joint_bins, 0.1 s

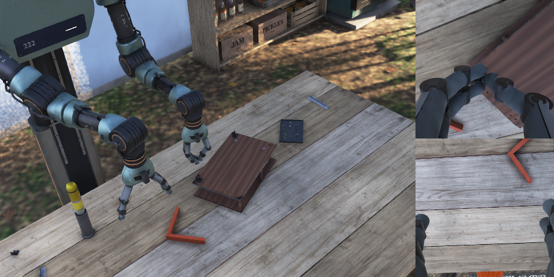R joints 47 -20 46 -13 -94 -76, 620 -46 1068, 0 0 -100, 0 100 0, 126, tips 0 -75 146, 12 74 147, -12 74 147. L joints 2 6 88 6 -90 -113, 428 274 907, 0 0 -100, 38 92 0, 0, tips 0 8 146, 12 -6 147, -12 -7 147. Torso joints 943. Base. Camera 1483 -428 2012, -63 45 -63, 63 77 -8

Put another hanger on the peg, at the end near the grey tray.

128 128 128 128 128 128 255 128 128 128 128 128 128 128 128 128 136 127 119 126 129 102 1 128 128 128 128 128 128 128 128 128 128 128 128 128
